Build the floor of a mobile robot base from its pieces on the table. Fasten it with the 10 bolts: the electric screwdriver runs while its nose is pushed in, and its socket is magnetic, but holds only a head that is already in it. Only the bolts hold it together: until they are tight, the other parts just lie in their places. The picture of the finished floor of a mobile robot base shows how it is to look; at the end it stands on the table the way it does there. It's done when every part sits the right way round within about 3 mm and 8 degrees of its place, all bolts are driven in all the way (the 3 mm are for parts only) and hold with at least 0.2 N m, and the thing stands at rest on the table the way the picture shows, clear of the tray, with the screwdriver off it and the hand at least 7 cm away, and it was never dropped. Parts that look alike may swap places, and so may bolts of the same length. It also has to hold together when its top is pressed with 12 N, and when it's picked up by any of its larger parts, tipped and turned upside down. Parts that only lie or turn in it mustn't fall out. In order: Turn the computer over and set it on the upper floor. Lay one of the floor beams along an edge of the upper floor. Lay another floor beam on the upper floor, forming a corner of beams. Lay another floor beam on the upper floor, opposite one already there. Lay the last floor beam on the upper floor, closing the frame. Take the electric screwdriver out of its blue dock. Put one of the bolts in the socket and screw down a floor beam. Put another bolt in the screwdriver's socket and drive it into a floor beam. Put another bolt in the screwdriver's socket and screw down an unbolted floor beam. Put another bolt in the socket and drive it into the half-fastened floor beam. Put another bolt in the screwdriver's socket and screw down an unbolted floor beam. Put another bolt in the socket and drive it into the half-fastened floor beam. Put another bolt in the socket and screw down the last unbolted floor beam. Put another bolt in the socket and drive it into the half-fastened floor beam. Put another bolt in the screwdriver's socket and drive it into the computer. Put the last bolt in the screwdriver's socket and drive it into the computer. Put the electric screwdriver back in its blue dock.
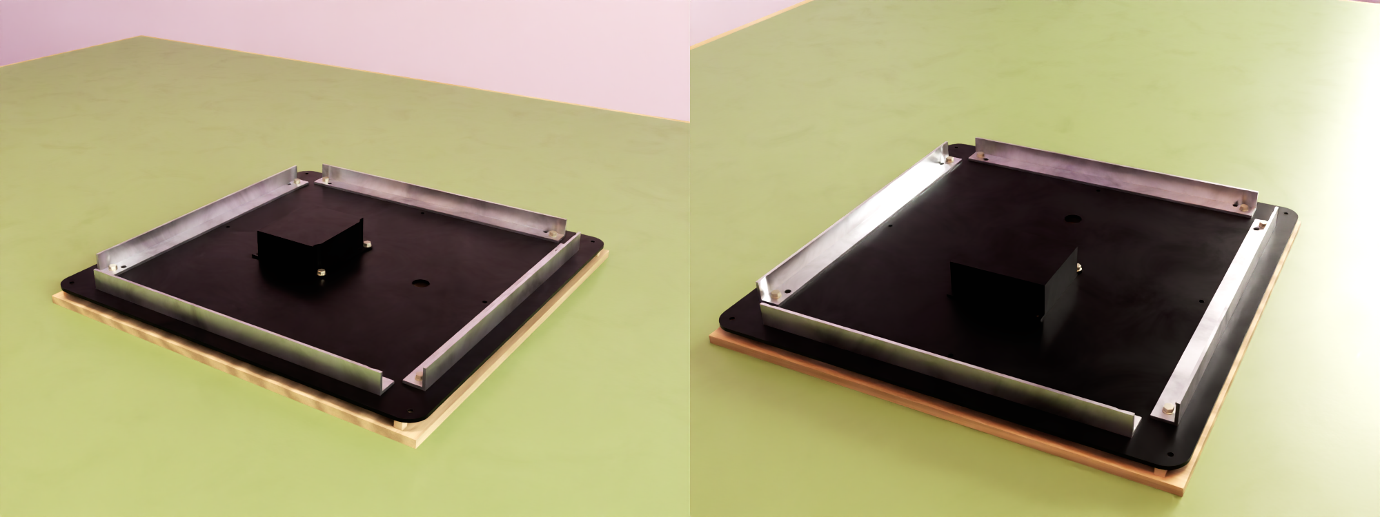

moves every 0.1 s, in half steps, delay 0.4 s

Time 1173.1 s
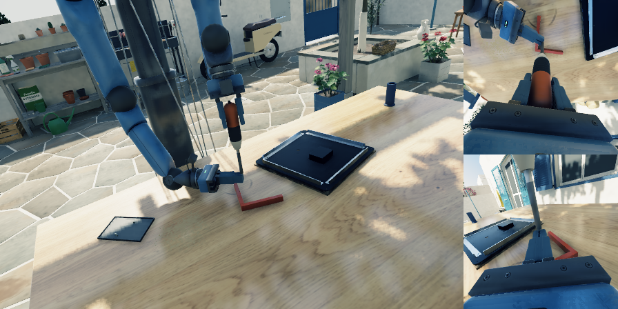C529 R486631440598500481481500402002e392568486 L486586437506595470599497512039e475566525

hold
hold
hold
hold
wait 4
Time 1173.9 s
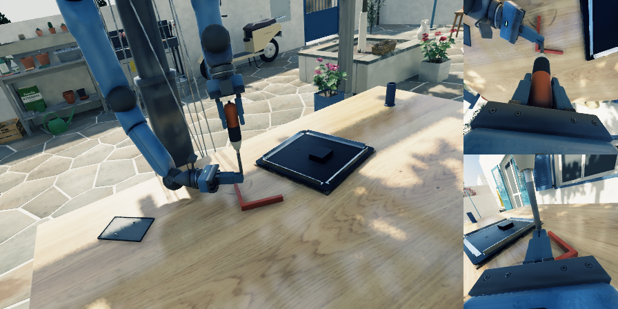C529 R486631440598500481481500402002e392568486 L486586437506595470599498512039e475566525

hold
hold
hold
hold
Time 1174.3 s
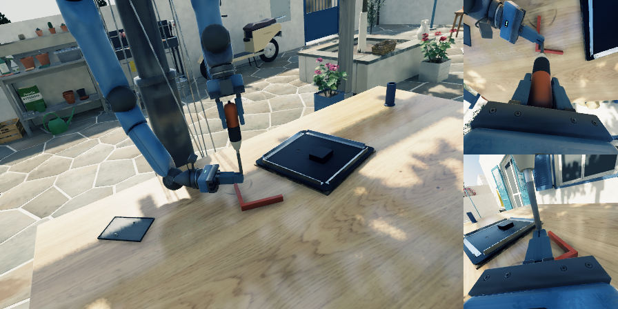C529 R486631440598500481481500402002e392568486 L486586437506595470599498512039e475566525

hold
hold
hold
hold
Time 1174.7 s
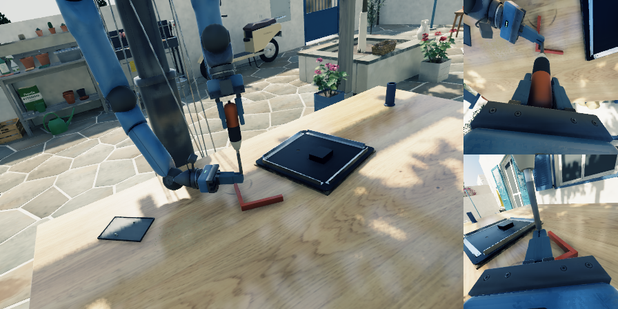C529 R486631440598500481481500402002e392568486 L486586437506595470599498512039e475566525

hold
hold
hold
hold
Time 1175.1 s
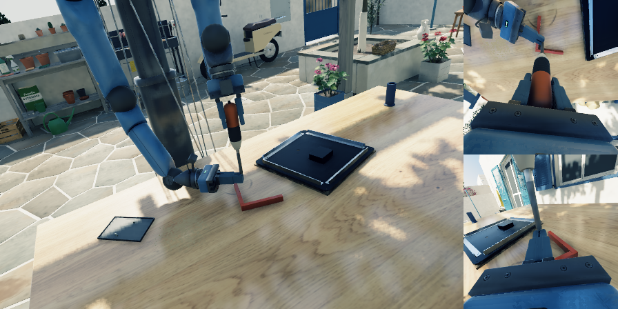C529 R486631440598500481481500402002e392568486 L486586437506595470599498512039e475566525

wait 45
R501500502500500500514
R501500502500500500507
hold
R500498500
hold
hold
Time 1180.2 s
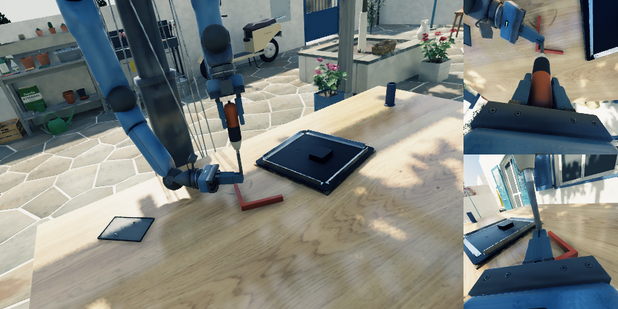C529 R486631440598500481481500402002e393568486 L486586437506595471599498512039e475566525

R496500501 L501494502
R486500503 L501486502
R474498505494498500500 L502480510500498500500
R458494502479496506500 L512484532500494500500
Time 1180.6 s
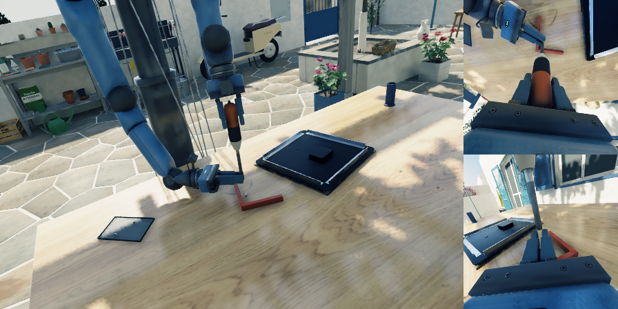C529 R486631440598500481481500402008e393568486 L486586437505595470599498512039e475566525

R447488494461494510500 L524494555500488500500
R447484487442490515500 L532506576500484500500
R452482479430488517500 L537516584500482500500
R451484475428488520500 L543518584502480499500
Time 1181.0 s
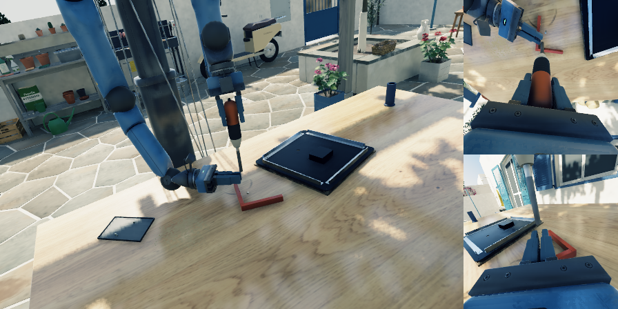C529 R482631440598500482482495402008e388570489 L486583439506595470599498513039e475567526

R448488474429486521500 L545516584502480499500
R446494475430486523500 L541516583500482500500
R444496474428486524500 L537516584500482500500
R440500475429484526500 L535516585501480497500
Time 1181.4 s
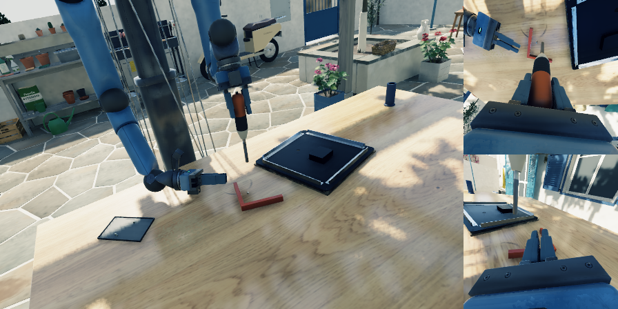C529 R470628437599505489493450414008e381571494 L494586455509595471597498526039e474570542

R437506472432482529497 L532518578501482497500
R432510471433482533500 L526524561500486500500
R429510468434482535500 L519528540500490500500
R426514467436480536500 L509526520
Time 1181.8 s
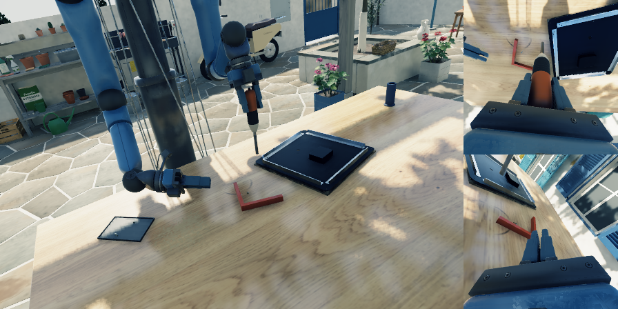C529 R458627431598518493513413453008e379571498 L503590474513595473592499539039e470571558

R422518467440478539500 L502520506
R416522467441476543500 L498508501
R409524467444476546500 L498500501
R405524466449474548500
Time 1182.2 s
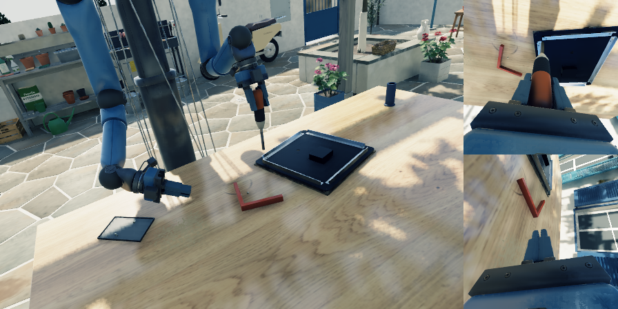C529 R442629424592539492539408505000e378571500 L508595486516595474588498548039e465569567

R403524467452474549500
R399524468457474552500
R401524474465476551500
R412520479471478544500
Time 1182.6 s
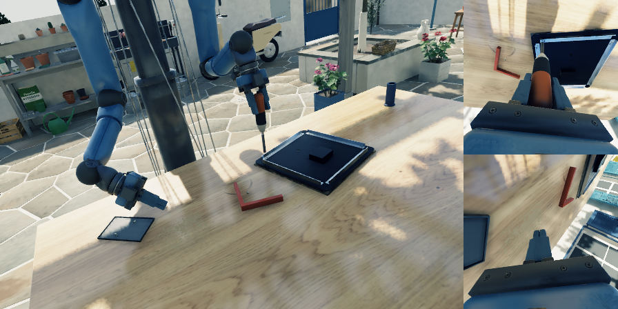C529 R422634417577562486560438550000e377571500 L508598486516595474588498548039e464569568

R428516483478482538500
R451510488484488527500
R474504492491492516500
R490502497
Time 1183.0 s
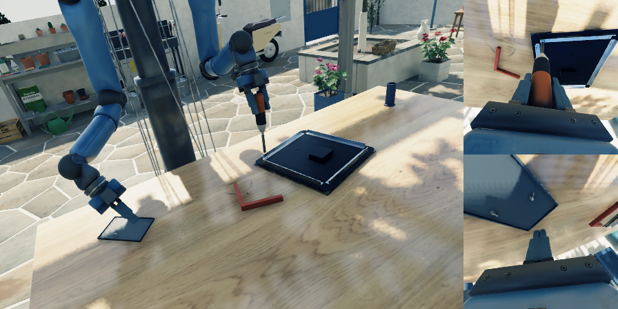C529 R400639410553581477563481575000e377571501 L508598486516595474588498548039e464569568

R499500498499500503500
hold
hold
hold
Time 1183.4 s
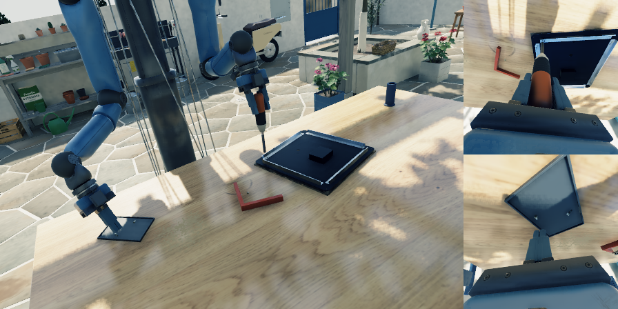C529 R390641408541587472557499582000e377571501 L508598486516595474588498548039e464569568

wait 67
R498502501
R495506504 L499502498
R494512506499502498500 L499506498
R496516506 L499510498
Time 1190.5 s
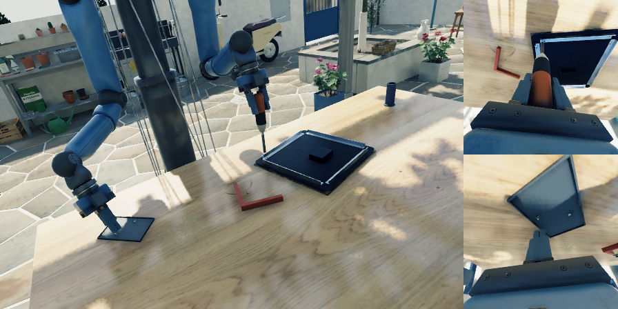C529 R391641408540587472558500582000e378571501 L508598486516595474588498548039e464569568

R496514506 L499510498
R497512503 L498508501
R498510501 L498504501
R495506504
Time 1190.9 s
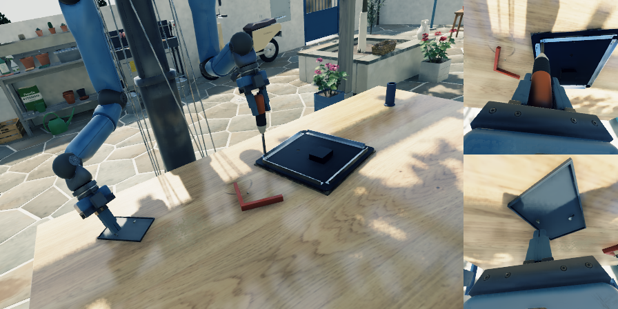C529 R390644409541587471558499581000e378571502 L508600485516595474588498548039e464569568

R491502510
R487500511
R485500512
R487500511
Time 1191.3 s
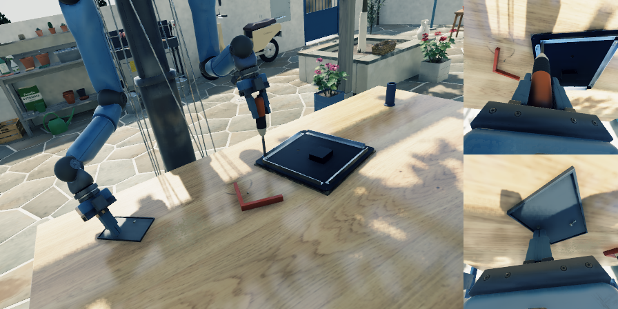C529 R389646409541587471558499581000e378571501 L508601485516595474588498548039e464569568

R486498509
R484498510
R485500512
R485500512
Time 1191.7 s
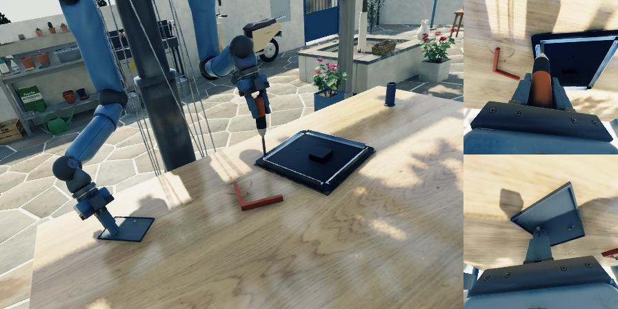C529 R386646412541587471558499581000e378571503 L508601485516595474588498548039e464569568

R484500510
R486500507
R489496506
R497486503
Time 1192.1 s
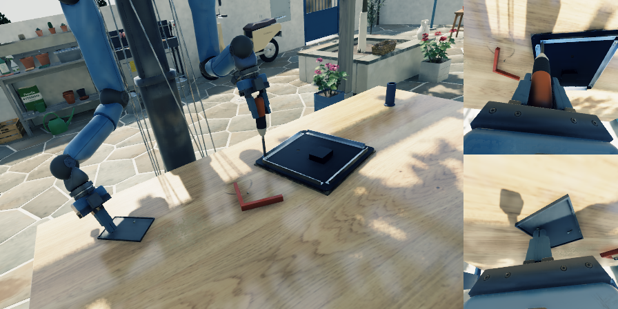C529 R383646414541587471558499581000e378571505 L508601485516595474588498548039e464569568

R500480500505500507500
R501486497516500522500
R502492499528498537500
R498496501533498545500
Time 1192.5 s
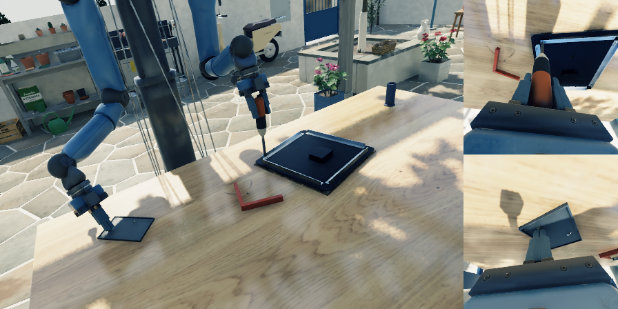C529 R381644415541587471558499581000e379571505 L508601485516595474588498548039e464569568

R497496499532500546509
R497496499523500534500
R498498501516500520500
hold
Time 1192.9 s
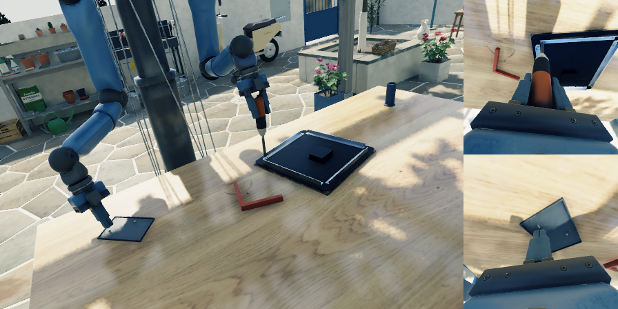C529 R380642415518598488558499582000e377571500 L508601485516595474588498548039e464569568

hold
hold
hold
hold
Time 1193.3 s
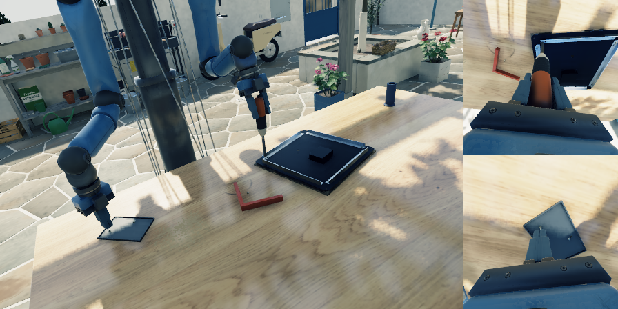C529 R380642415500600501558500581008e378571494 L508601485516595474588498548039e464569568

hold
hold
hold
hold
hold
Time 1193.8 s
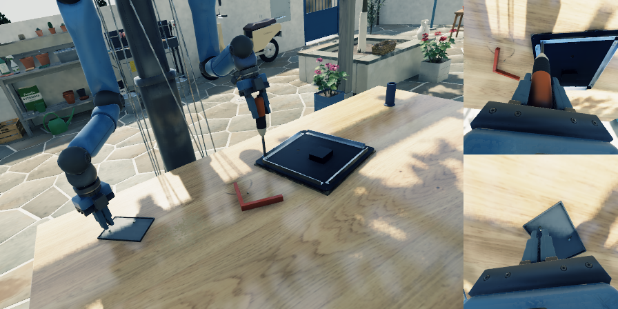C529 R380642415500600501558499581008e378571494 L508601485516595474588498548039e464569568

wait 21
R500500500
R504506499 L499500503
R506514498 L498502505
R509520495 L498502505
R508522493 L499500503
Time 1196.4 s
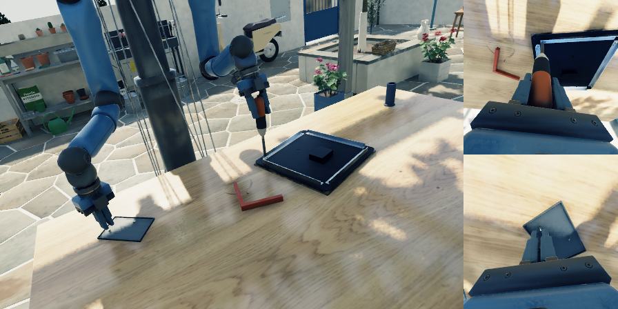C529 R380642415500600501558499581008e378571494 L508601485516595474588498548039e464569568

R505518496 L500500500
R502514499498500501500
R500512500
R498510501500500500497
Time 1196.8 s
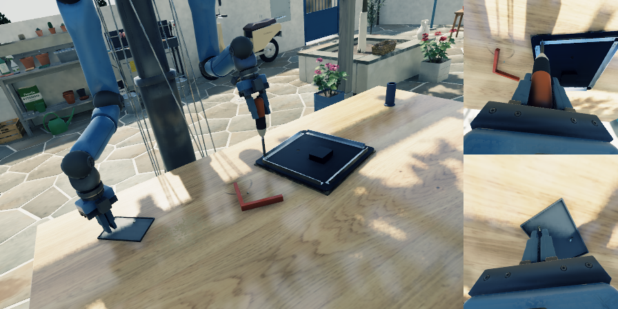C529 R382646414500600501558499581008e378570492 L508602486516595474588498548039e464569569

L498498501
L497498499
hold
R501502502501500502497 L499496496
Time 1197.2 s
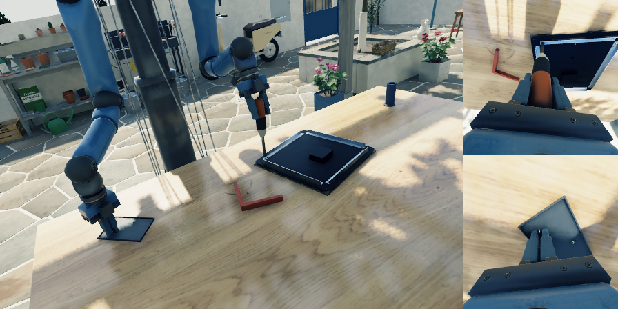C529 R382649414500600500558500581008e378570491 L508602486516595474588498548039e464569569

L501496497
L504498501
R500502500500500500507 L503498503
L499498504
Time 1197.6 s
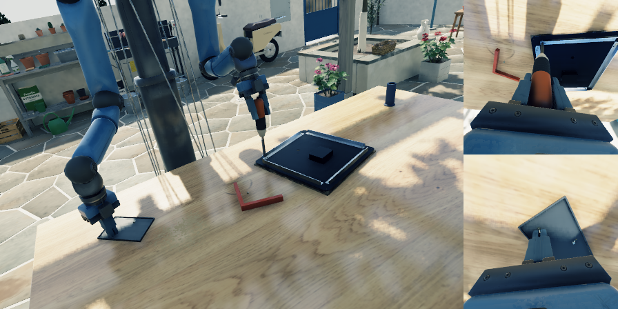C529 R382649414499600500558500581002e378570491 L508602485516595474588498548039e464569569

L498498505
L497498503
L496500499
L497500497
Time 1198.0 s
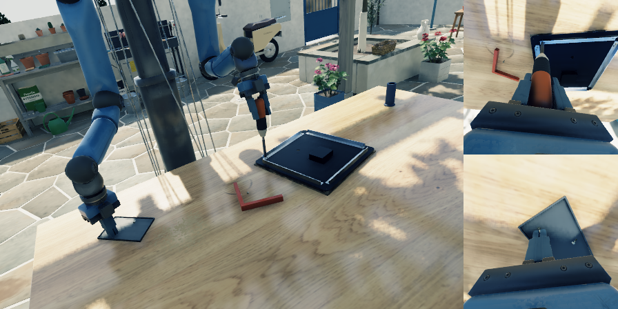C529 R382649414499600500558500581002e378570491 L508602486516595474588498548039e464569569

L499500498
L502500499
hold
hold
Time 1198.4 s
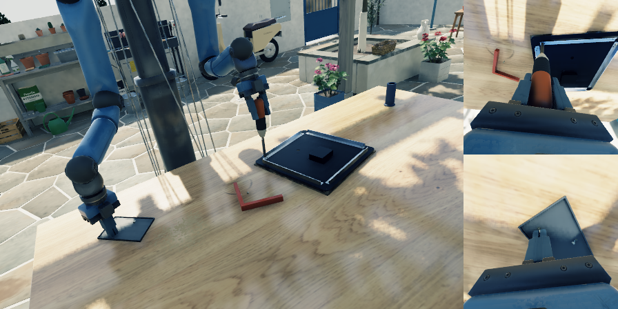C529 R382649414499600500558500581002e378570491 L508603486516595474588498548039e463569570

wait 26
R501494502 L498500501
R501482502501502497500 L498502501
R517472505500508489500 L498504501
R540466511503516478500 L499506503
